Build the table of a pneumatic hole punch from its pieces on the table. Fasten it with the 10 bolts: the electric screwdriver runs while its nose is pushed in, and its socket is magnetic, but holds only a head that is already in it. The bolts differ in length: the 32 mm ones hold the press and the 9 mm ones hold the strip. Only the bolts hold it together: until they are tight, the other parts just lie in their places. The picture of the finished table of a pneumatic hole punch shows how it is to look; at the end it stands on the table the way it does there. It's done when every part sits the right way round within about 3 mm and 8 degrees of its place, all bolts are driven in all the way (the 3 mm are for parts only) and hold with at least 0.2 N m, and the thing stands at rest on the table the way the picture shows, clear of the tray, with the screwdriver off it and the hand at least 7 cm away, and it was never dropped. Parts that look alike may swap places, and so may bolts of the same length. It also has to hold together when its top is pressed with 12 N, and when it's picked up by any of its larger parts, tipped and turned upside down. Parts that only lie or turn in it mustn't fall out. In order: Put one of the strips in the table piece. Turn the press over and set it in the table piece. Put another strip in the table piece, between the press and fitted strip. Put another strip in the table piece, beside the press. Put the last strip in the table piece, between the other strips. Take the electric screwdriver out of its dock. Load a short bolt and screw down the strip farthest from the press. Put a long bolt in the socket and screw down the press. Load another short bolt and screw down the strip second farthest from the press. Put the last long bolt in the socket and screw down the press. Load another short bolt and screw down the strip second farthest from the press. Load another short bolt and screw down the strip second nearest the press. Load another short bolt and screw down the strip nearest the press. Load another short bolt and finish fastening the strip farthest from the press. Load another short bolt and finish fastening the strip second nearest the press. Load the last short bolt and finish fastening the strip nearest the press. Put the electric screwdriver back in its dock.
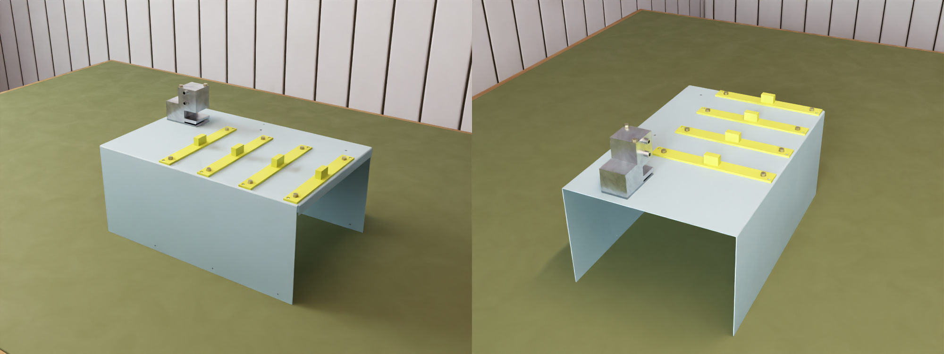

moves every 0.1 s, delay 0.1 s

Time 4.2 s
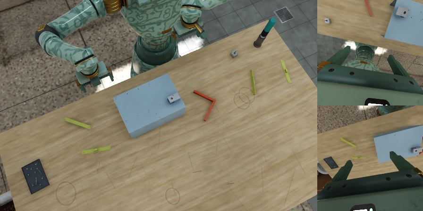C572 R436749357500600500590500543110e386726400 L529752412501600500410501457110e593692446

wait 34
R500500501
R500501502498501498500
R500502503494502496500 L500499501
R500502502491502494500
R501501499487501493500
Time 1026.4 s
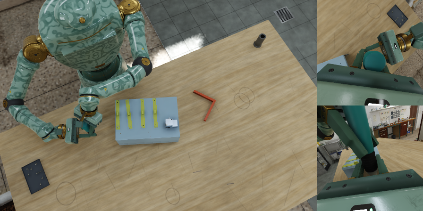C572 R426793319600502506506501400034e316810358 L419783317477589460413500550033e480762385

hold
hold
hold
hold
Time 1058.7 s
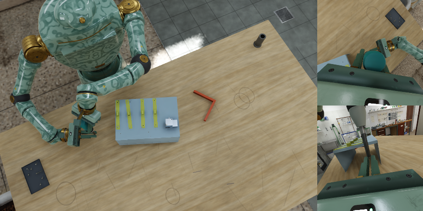C572 R421816319600500502502500400008e316822370 L419776317477589460413500550033e479757385

hold
hold
hold
hold
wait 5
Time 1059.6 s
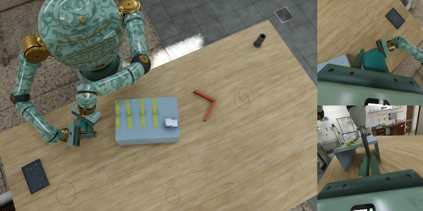C572 R421816319600499502502500400008e316822370 L419776317477589460413500550033e479757385

hold
hold
hold
hold
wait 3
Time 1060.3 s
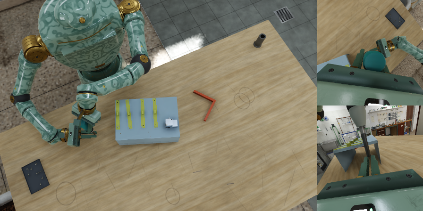C572 R421816319600499502502500400008e316822370 L419776317477589460413500550033e479757385

hold
hold
hold
hold
hold
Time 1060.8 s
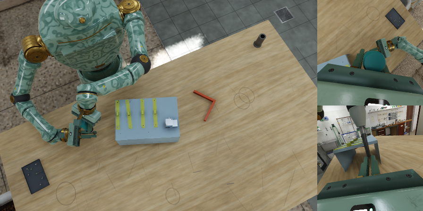C572 R421816319600499502502500400008e316822370 L419776317477589460413500550033e479757385

hold
hold
hold
hold
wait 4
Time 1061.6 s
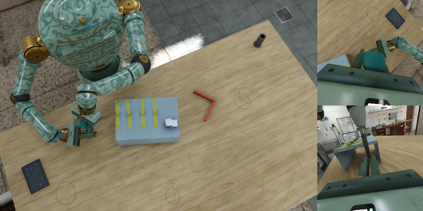C572 R421816319600499502502500400008e316822370 L419776317477589460413500550033e479757385

hold
hold
hold
hold
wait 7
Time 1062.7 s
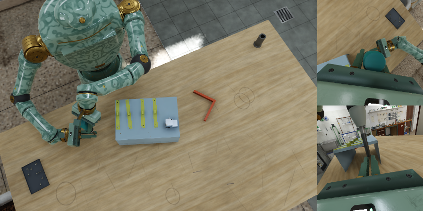C572 R421816319600499502502500400008e316822370 L419776317477589460413500550033e479757385

hold
hold
hold
hold
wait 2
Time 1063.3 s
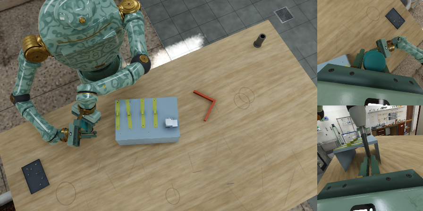C572 R421816319600499502502500400008e316822370 L419776317477589460413500550033e479757385

hold
hold
hold
hold
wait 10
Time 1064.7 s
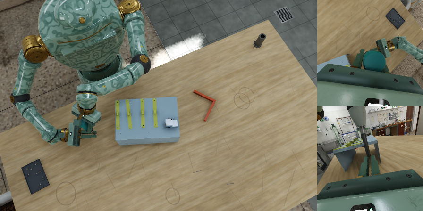C572 R421816319600499502502500400008e316822370 L419776317477589460413500550033e479757385

hold
hold
hold
hold
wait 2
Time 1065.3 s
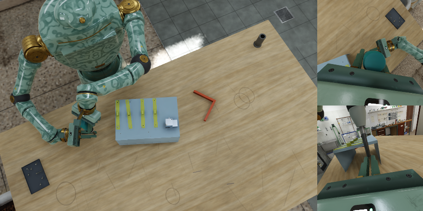C572 R421816319600499502502500400008e316822370 L419776317477589460413500550033e479757385

hold
hold
hold
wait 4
R500499501
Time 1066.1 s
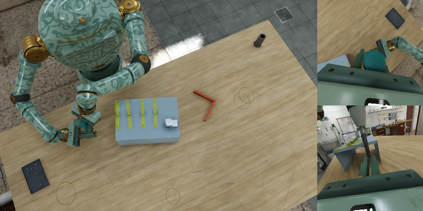C572 R421816319600499502502500400008e316822370 L419776317477589460413500550033e479757385

R500498502
hold
hold
R500499501500500500503
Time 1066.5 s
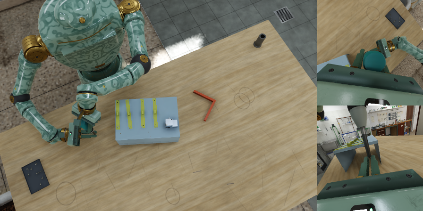C572 R421815319600499502502500400008e316821370 L419776317477589460413500550033e479757385

R500499500500500500503
R500499500500500500496
hold
hold
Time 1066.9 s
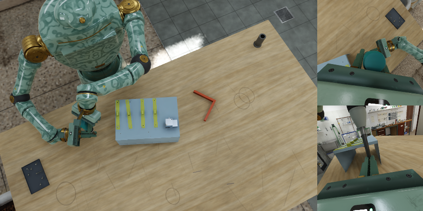C572 R421815319600500502502500400003e316821370 L419776317477589460413500550033e479757385

hold
hold
hold
hold
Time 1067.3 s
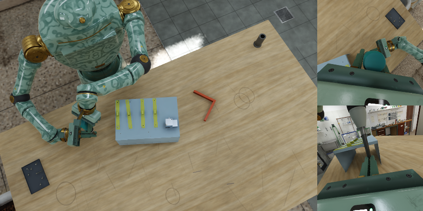C572 R421815319600499502502500400003e316821370 L419776317477589460413500550033e479757385

hold
hold
hold
hold
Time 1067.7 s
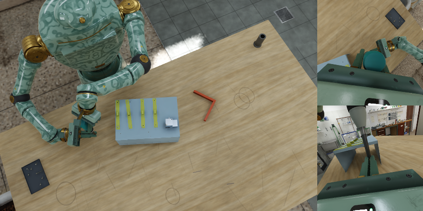C572 R421815319600499502502500400003e316821370 L419776317477589460413500550033e479757385

hold
hold
hold
R499499501500500500495
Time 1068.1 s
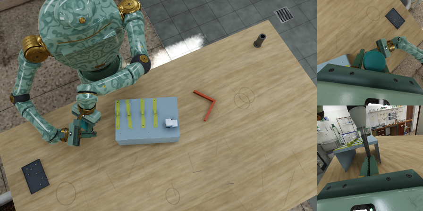C572 R421815319600499502502500400003e316821370 L419776317477589460413500550033e479757385

hold
R500499501
L499499501499500499500
L500499501
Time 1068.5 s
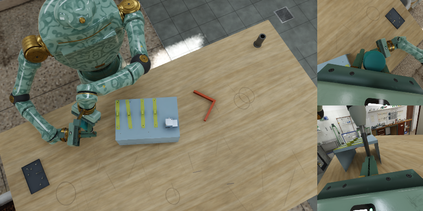C572 R421816319600500502502500400001e316821370 L419775317477589461413500550033e478757385

hold
hold
hold
hold
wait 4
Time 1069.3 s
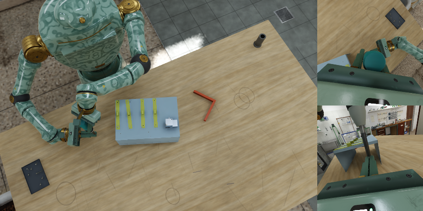C572 R421816319600500503503500400001e316821370 L419775317477589460413500550033e478757385

hold
hold
hold
hold
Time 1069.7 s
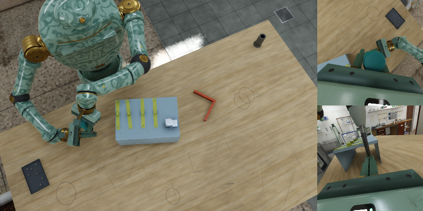C572 R421816319600500503503500400001e316821370 L419775317477589460413500550033e478757385

hold
L500499501
L500498501
hold
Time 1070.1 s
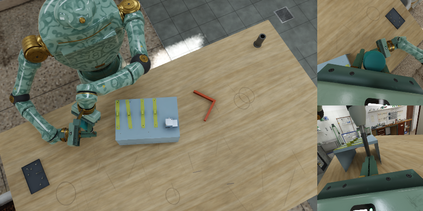C572 R421816319600500503503500400001e316821370 L419775317477589460413500550033e478756385

hold
hold
hold
hold
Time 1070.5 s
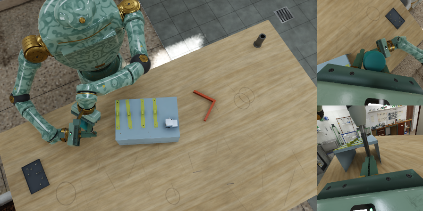C572 R421816319600500502502500400001e316821370 L419775317477589460413500550033e478756385

hold
hold
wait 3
L500498501
L501497501
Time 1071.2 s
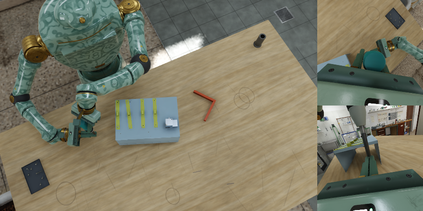C572 R421815319600500502502500400001e316821370 L419775317477589460413500550033e478756385

hold
hold
hold
hold
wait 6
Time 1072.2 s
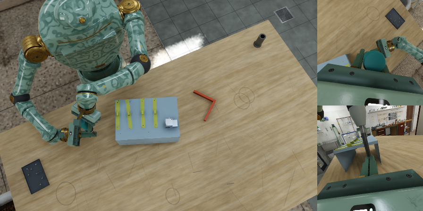C572 R421815319600499502502500400001e316821370 L419775317477589461413500550033e478756385

L500497501
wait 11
L500497501
hold
L500496501
hold
hold
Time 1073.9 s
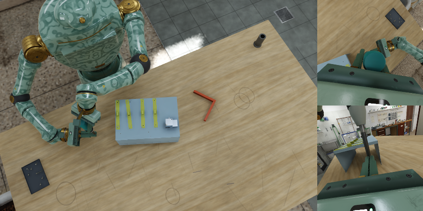C572 R421815319600499502502500400001e316821370 L419775317477589461413500550033e478756385

hold
hold
hold
hold
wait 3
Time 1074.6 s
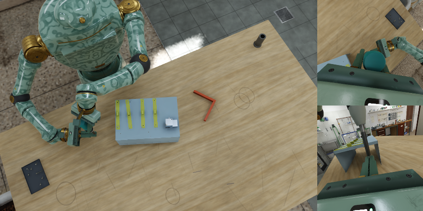C572 R421815319600499502502500400001e316821370 L419775317477589461413500550033e478756385

hold
hold
hold
hold
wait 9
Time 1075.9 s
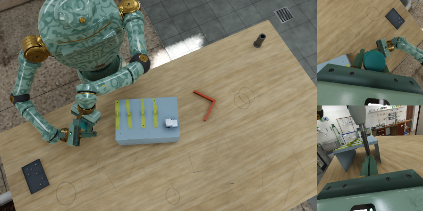C572 R421815319600499502502500400001e316821370 L419774317477589461413500550033e478756385

hold
hold
hold
hold
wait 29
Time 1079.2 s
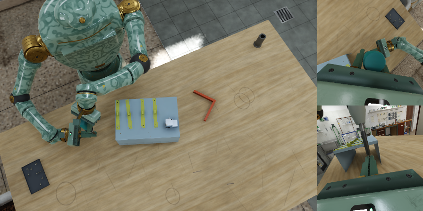C572 R421815319600500502502500400001e316821370 L419774317477589461413500550033e478756385

hold
hold
hold
hold
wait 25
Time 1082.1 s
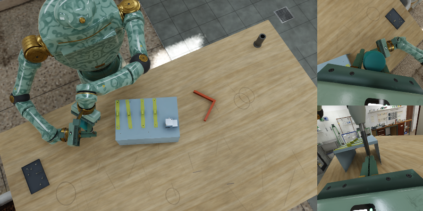C572 R421815319600500502502500400001e316821370 L419774317477589461413500550033e478756385

hold
hold
hold
hold
hold
hold
hold
hold
L500497501
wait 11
L500497501
L500496501
hold
hold
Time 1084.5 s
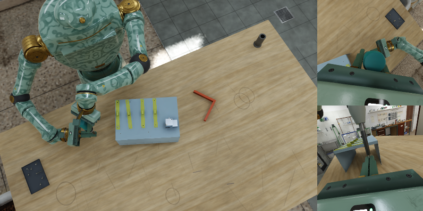C572 R421815319600499502502500400001e316821370 L419774317477589461413500550033e478755385

hold
hold
hold
hold
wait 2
